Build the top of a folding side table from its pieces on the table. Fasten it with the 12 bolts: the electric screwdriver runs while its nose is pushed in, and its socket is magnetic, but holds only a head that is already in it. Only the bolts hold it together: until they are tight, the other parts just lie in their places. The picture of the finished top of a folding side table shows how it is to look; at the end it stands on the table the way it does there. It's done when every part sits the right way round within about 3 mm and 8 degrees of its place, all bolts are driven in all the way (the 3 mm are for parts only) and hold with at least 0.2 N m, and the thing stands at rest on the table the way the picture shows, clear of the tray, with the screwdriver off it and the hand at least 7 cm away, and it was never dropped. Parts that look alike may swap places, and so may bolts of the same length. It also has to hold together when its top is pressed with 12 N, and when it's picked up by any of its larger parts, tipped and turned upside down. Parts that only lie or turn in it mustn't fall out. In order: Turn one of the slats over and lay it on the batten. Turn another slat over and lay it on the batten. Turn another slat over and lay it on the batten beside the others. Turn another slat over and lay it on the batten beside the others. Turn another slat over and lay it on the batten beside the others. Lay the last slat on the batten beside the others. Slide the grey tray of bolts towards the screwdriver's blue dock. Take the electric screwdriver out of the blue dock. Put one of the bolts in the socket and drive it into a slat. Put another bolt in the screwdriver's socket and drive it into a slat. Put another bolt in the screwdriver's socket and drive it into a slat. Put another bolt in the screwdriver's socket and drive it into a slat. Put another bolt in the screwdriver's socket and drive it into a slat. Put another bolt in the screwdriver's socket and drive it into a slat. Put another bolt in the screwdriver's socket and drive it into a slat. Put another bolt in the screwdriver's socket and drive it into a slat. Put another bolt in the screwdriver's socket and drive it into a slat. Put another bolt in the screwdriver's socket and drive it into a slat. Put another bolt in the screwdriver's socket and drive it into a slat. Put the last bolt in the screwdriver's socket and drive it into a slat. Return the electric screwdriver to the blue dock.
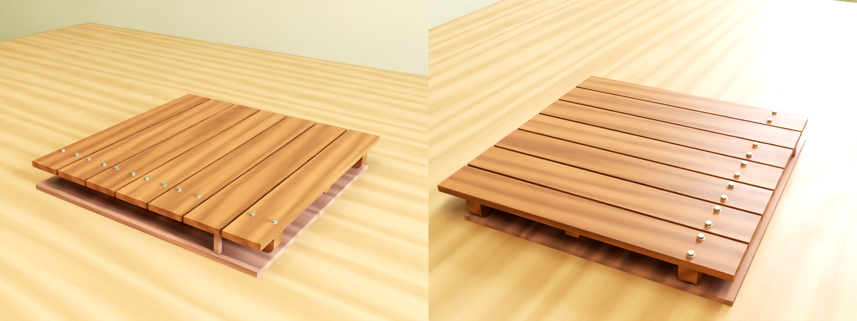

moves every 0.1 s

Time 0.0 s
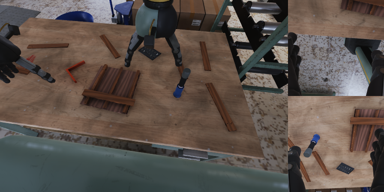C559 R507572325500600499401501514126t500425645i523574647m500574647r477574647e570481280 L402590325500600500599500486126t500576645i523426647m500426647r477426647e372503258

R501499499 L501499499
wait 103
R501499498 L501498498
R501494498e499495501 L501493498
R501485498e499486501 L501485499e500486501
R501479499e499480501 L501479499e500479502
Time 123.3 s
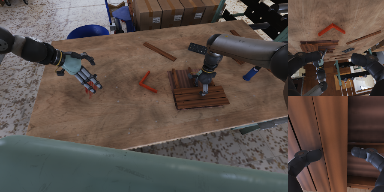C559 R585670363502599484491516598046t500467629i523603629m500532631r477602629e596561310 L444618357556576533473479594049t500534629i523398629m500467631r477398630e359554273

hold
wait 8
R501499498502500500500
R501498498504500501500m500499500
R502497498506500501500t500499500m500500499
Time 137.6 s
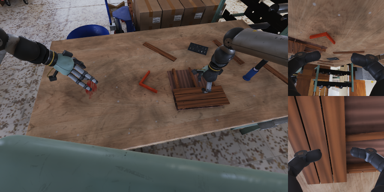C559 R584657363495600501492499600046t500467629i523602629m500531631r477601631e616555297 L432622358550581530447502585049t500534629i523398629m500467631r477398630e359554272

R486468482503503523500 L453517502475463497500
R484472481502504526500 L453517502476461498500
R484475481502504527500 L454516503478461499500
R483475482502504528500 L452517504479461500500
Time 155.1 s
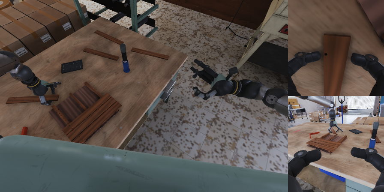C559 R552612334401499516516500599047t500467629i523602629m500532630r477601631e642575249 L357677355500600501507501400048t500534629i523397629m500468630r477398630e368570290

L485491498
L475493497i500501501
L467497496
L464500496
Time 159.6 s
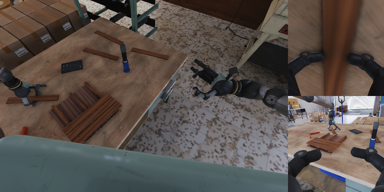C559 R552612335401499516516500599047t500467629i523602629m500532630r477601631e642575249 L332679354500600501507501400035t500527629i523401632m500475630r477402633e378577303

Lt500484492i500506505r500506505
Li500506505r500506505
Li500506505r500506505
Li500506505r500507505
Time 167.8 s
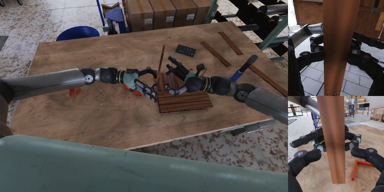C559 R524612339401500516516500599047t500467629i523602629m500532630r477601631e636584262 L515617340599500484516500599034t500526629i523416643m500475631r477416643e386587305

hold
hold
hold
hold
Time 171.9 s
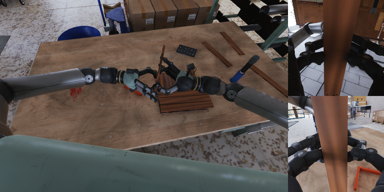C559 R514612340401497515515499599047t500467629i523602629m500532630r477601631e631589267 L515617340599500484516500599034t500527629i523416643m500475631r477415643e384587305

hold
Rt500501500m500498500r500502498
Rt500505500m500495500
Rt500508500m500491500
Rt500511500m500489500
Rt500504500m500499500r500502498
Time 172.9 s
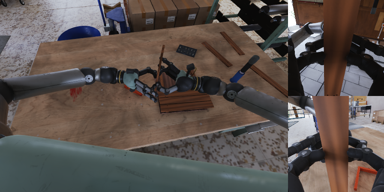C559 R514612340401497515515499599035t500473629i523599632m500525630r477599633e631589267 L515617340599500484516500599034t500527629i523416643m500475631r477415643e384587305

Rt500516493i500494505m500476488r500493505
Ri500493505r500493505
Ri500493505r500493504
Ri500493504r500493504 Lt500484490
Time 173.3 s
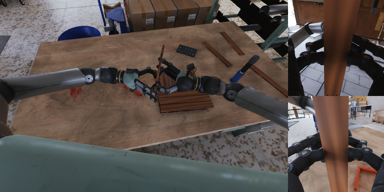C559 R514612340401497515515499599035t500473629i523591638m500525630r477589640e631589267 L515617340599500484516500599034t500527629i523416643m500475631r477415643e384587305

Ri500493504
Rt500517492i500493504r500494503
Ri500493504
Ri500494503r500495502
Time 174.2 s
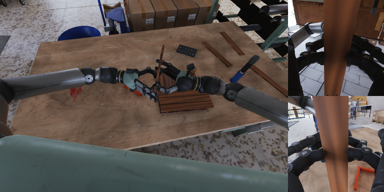C559 R514612340401497515515499599035t500473629i523578645m500525630r477578645e631589267 L515617340599500484516500599034t500527629i523417644m500475630r477413642e384587305

Lm500499500r500502501
Lt500501500
Lt500501500m500499500
Lt500502500i500497498m500498500r500496498
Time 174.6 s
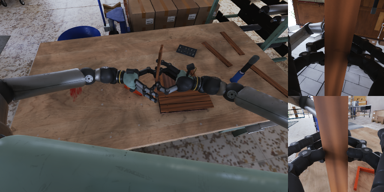C559 R514612340401497515515499599034t500473630i523578645m500525630r477578645e631589267 L515617339599500484516500599037t500528629i523416643m500474631r477415642e384587305

Lt500506500i500494496m500494500r500495497
Lt500507500i500489493m500493501r500489493
Rt500517491 Lt500505500i500490493m500495500
Lt500502500i500490493m500498500
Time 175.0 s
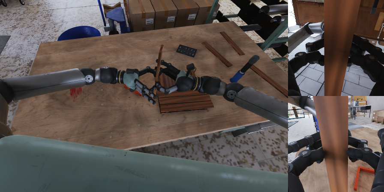C559 R514612340401497515515499599034t500473630i523578645m500525630r477578645e631589267 L515617340599500484516500599049t500534629i523406636m500468631r477406637e384587305

R503499499 L498499499i500492493r500496497
R507499498 L495500500i500494495r500496497
R516501498500500498500m500476488 L489500501r500496497
R524504499500499495500 L483499501r500496496
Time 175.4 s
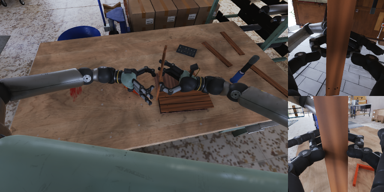C559 R519613340401499515515499599034t500473630i523578645m500525630r477578645e632587265 L512617340599500484516500599049t500534629i523400631m500468631r477402634e383586304

R525509505499498488500 L476499502i500497497r500496496
R523515511498497480500t500517490 L470499503
R521517516498496475500e500470522 L465499505500499502500r500493494
R521518517497495474500 L462499506501498504500i500497497
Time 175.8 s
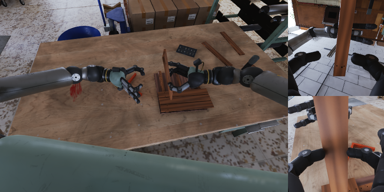C559 R529620345405528510510498599034t500473630i523578645m500525630r477578645e634578269 L498617342599502485515500599049t500534629i523400632m500468631r477401632e377582299

R520517516497495474500 L461499507502496507500
R520518516497495473500 L461499508502494511500r500498498
R520519516498495473500 L463498507502492515500
R520519516498495474500m500477489 L465499507503491517500
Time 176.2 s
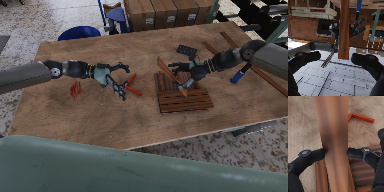C559 R538629351419559503503500600034t500473630i523578645m500525630r477578645e630567281 L484617346598517494506499600049t500534629i523400631m500468631r477397629e368572290

R519518516497495474500e473473537 L467499508503490518500
R519518516497495474500 L467498508503490518500e488478481
R519519517497495473500 L467499507503490519500
R519520517497495474500 L467500507503491519500
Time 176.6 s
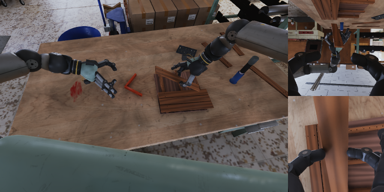C559 R547639359447585494497505600034t500473630i523578645m500525630r477578645e617556297 L469619350590543510492494599049t500534629i523400631m500468631r477397629e362563280

R518522516497495474500 L469501507502491518500
R517521516497495474500 L470499508503490517500
R516523515497495475500 L472499507503491516500
R516526514498495476500 L475498506502493515500
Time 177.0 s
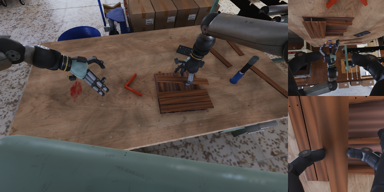C559 R557650367487598486492513599034t500473630i523578645m500525630r477578645e596552311 L454620354572565525480486597049t500534629i523400631m500468631r477397629e360558274

R512528510499496482500 L480498505502494512500
R507530505499497490500 L483499504501494510500
R503528501500499496500 L487499503501495509500
R501523499 L491499502501496507500
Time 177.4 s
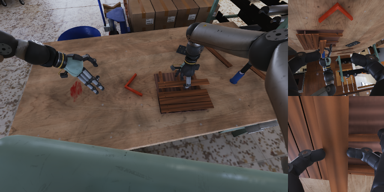C559 R560662369500599484491516598034t500473630i523578645m500525630r477578645e581558316 L446620357560574532474480595049t500534629i523400631m500468631r477397629e359556273

R500516498 L494499501501498505500
R499510499 L496499500501499503500
L498499500500499502500
hold
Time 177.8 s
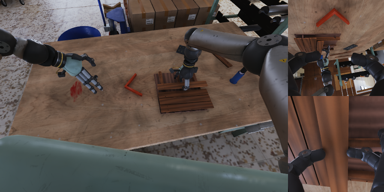C559 R560666369500599484491516598034t500473630i523578645m500525630r477578645e579562316 L444620357556576533473479594049t500534629i523400631m500468631r477397629e359556273

R501499498500500500500 L501499499
hold
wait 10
Rm500477490
hold
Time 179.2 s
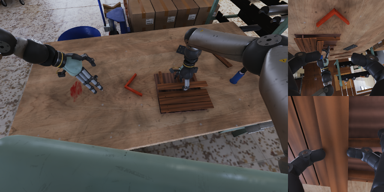C559 R560666369501599484491516598034t500473629i523578645m500525630r477578645e579561316 L444620357556576533473479594049t500534629i523400631m500468631r477397629e359556273

hold
Rm500476489
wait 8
R501500499
R501502499501500500500
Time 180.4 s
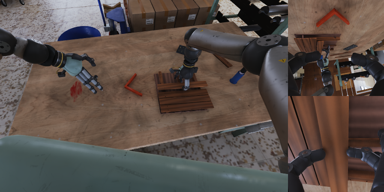C559 R560666369500599484491516598034t500473629i523578645m500525631r477578645e579562316 L444620357556576533473479594049t500534629i523400631m500468631r477397629e359556273

R501504498
R501505498501500500500
R501505498
R501505498501499500500
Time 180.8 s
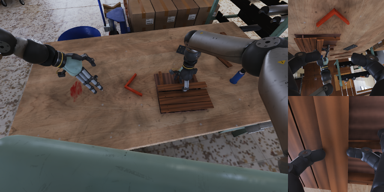C559 R560669369501599485491515599034t500473629i523578645m500525631r477578645e580563316 L444620357556576533473479594049t500534629i523400631m500468631r477397629e359556273

R501505499
R501504499501500500500
R501503499
R501502498
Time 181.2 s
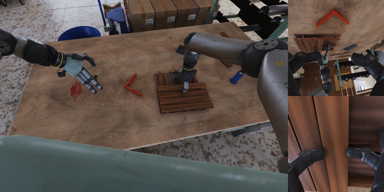C559 R560671369501599486491514599034t500473629i523578645m500525631r477578645e580564316 L444620357556576533473479594049t500534629i523400631m500468631r477397629e359556273

R500502498
R500502499
R501501499
Rt500517490
R501500498
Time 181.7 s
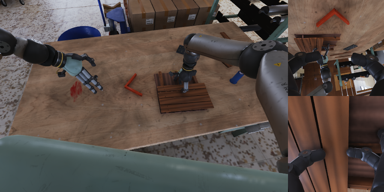C559 R560672370501599486491514599034t500473629i523578645m500525631r477578645e579565316 L444620357556576533473479594049t500534629i523400631m500468631r477397629e359556273

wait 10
Rt500512493m500483493
Rt500504498m500494498
Rt500499500m500500501
Rm500501500
Rt500499500m500501500
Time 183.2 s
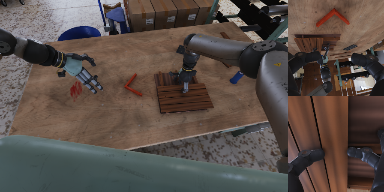C559 R560672370501599487491513599036t500472630i523578645m500526631r477578645e579565316 L444620357556576533473479594049t500534629i523400631m500468631r477397629e359556273

Rt500499500m500501500
Rt500496500m500504500
Rt500494500i500509495m500506500r500509495
Rt500495500i500514492m500504500r500514492
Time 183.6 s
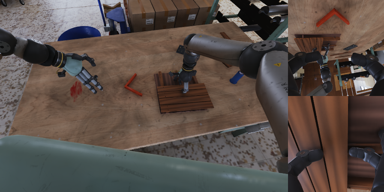C559 R560672369501599486491514599043t500469629i523582643m500530631r477581643e579565316 L444620357556576533473479594049t500534629i523400631m500468631r477397629e359556273

Rt500497499i500516491r500514492
Ri500515490m500501499r500513492
Ri500511491r500510493
R501499499i500505495r500509493
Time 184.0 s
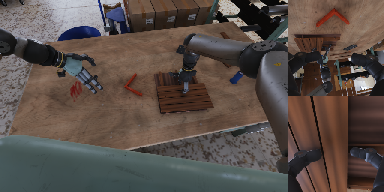C559 R560672369501599487491514599046t500467629i523597634m500531630r477596635e579565316 L444620357556576533473479594049t500534629i523400631m500468631r477397629e359556273

R501497499t500501500i500503498r500507495
R501495498i500502498
Ri500504497
Ri500505496
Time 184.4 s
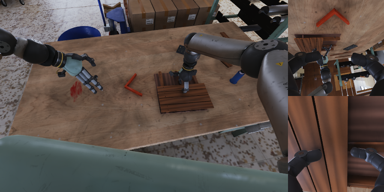C559 R560671370501599487491513599046t500467629i523599633m500531630r477601630e580564316 L444620357556576533473479594049t500534629i523400631m500468631r477397629e359556273

Rr500502498
hold
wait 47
R501498499 L502498498499499498500
R501496499m500499500 L503498498497496496500
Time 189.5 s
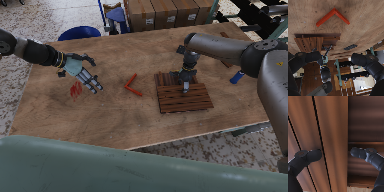C559 R560671369501599486491514599046t500468629i523601630m500531630r477601631e580564316 L444620357556576533473479594049t500534629i523400631m500468631r477397629e359556273

R500492498t500499500m500500501 L505498497492492492500
R500487498t500500501m500499500 L508498495486487488500
R501482498t500499500m500501500 L511497495481483483500
R502478497t500501500m500499500e505484500 L514496495476480479500
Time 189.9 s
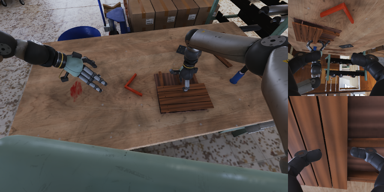C559 R560666369501599487491513599046t500467629i523601630m500531630r477601631e582561316 L448619356564571529454505589049t500534629i523400631m500468631r477397629e359556273

R504477491t500499500m500501500 L515496494472479478500
R506478482 L515496493469479477500
R508485475 L515496493467481478500
R510493470 L516497493466482479500
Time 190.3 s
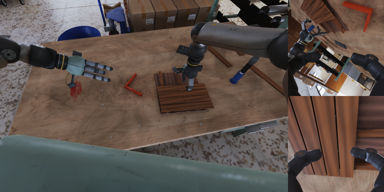C559 R562657363501599487491513599047t500467629i523601630m500532630r477601631e592553313 L454617354578559521441557557049t500534629i523400631m500468631r477397629e359557273

R511498467 L517497493464483480500
R511498468 L515497493464485481500
R512499467e526495485 L515497493462486482500
R512499467 L515497494461487483500e504508511
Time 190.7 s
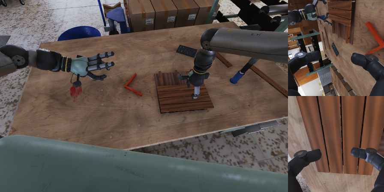C559 R567656349501599487491513599047t500467629i523601630m500532630r477601631e605551306 L461615351589545512455589501049t500534629i523400631m500468631r477397629e360560275

R511499468e522498485 L516497494461490484500
R511498468 L516497494460491484500e506507514
R511501468 L517499493458493485500
R510498474 L516496494458495487500
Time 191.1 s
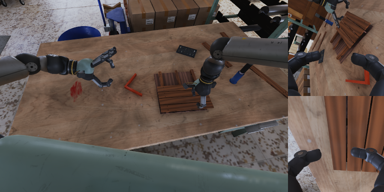C559 R571656337501599487491513599047t500467629i523601630m500532630r477601631e615550298 L467615349595529504476583450049t500534629i523400631m500468631r477397629e362565280

R509500475 L515498493459497489500
R507499478 L514497494461499490500
R506499480 L514498494463500491500
R505499483 L512498495468501492500e507514511
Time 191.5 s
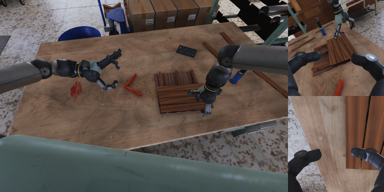C559 R574657327501599487491513599047t500467629i523601630m500532630r477601631e622551292 L474614346599511493489535407049t500534629i523400631m500468631r477397629e365572284

R505498487 L509499496475501494500
R504499489 L508498496481502496500
R503499492 L506498497486502498500
R502500494 L504498498490501498500
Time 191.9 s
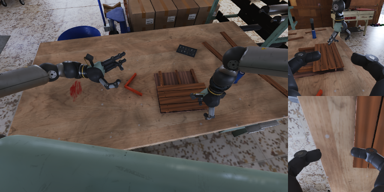C559 R576655322501599487491513599047t500467629i523601630m500532630r477601631e625550289 L477612345599502489488508401049t500534629i523400631m500468631r477397629e367574287

L502499498494500499500
R501499498
L501499499500500500500
hold
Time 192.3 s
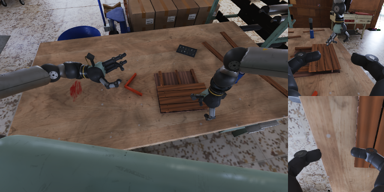C559 R576655321501599486491514599047t500467629i523601630m500532630r477601631e625550289 L477612345599500488488500401049t500534629i523400631m500468631r477397629e367575287

hold
hold
B501496500
B504489500
